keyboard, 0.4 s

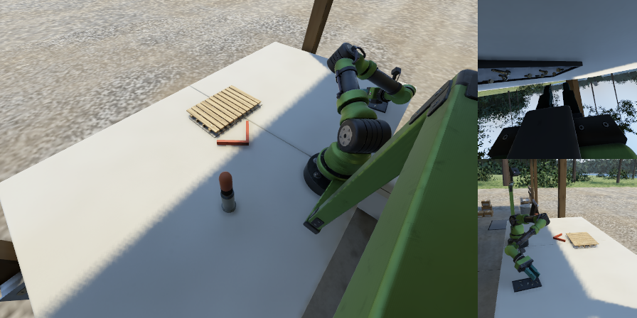R 637 494 785, 0 50 87, -100 0 0, 23. Camera 1297, 0 80 59, 100 0 0

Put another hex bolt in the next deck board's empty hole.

> f13 w1 e3 x9
